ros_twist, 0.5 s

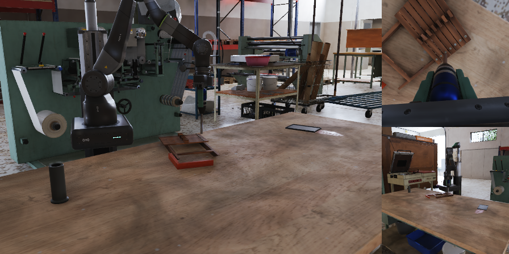R 290 407 177, 0 -1 -100, -81 59 0, 36. Base. Camera 1676 -71 420, -93 29 -23, 30 95 -1

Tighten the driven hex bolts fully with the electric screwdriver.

twist: {linear: {x: -0.004, y: -0.001, z: -0.030}, angular: {x: 0.00, y: 0.00, z: 0.00}}
gripper: {position: 0.026}
cmd_vel: {linear: {x: 0.000, y: 0.000}, angular: {z: 0.000}}
